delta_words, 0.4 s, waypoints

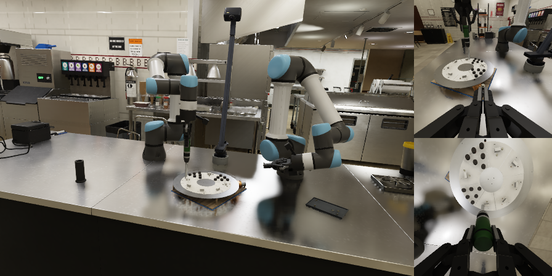R -78 304 1119, 0 100 -1, -2 -1 -100, 30. L 308 393 1089, -91 27 31, 32 0 95, 2. Camera 532, 1 25 97, 100 -5 0

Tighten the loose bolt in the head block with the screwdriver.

R up 4 tipaway 0 close 30 L up 1 near 1 close 2
